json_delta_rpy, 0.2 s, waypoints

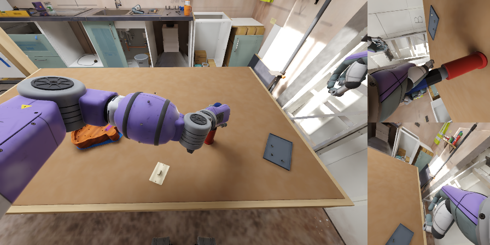R 479 -420 1032, 0 0 -100, 87 -50 0, 3, tips 18 34 106, 18 60 108, 7 44 74, -10 40 66. L 539 -108 906, 91 10 -41, -9 99 6, 0, tips 65 -96 78, 21 -35 79, 5 -32 71, -11 -26 52. Base. Head 0 50. Camera 180 0 1251, 64 0 -77, 0 -100 0

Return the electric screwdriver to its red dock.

{"right": {"position": {"x": 0.1, "y": -0.1, "z": -0.1}, "thumb": {"thumb_x": 0.0, "thumb_y": 0.6, "thumb_z": 0.1}, "index": {"index_x": 0.0, "index_y": 0.1, "index_z": 0.0}, "middle": {"middle_x": 0.0, "middle_y": 0.0, "middle_z": 0.1}, "ring": {"ring_x": 0.0, "ring_y": 0.0, "ring_z": 0.1}}, "left": {"position": {"x": 0.5, "y": -0.2, "z": 0.2}, "rotation": {"roll": -0.1, "pitch": 0.0, "yaw": 0.1}, "thumb": {"thumb_x": -0.9, "thumb_y": 0.0, "thumb_z": 1.7}, "index": {"index_x": 0.0, "index_y": -3.0, "index_z": -2.0}, "middle": {"middle_x": 1.0, "middle_y": -3.0, "middle_z": 1.0}, "ring": {"ring_x": 0.0, "ring_y": -3.0, "ring_z": 3.0}}}
